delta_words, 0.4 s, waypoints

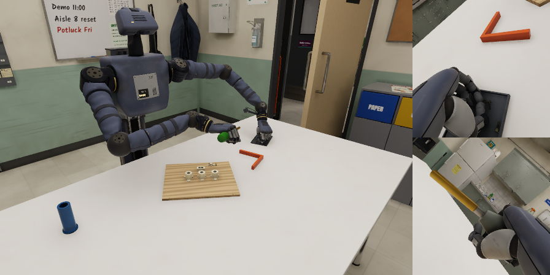R 128 463 951, 52 80 -30, 81 -57 -14, 0, tips 36 62 103, 19 34 73, 5 33 72, -9 28 68, -21 27 68. L 307 626 1319, -15 98 -11, -23 7 97, 0, tips 18 -40 105, 19 -54 107, 7 -44 67, -10 -41 60, -22 -41 54. Camera 624, 0 41 91, 100 0 0

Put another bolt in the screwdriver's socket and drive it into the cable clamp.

R left 1 up 1 tipaway 0t498503499i502509483m500512484r497515486l499511478 L down 2t500500501i500500500m499501507r500501506l500502506
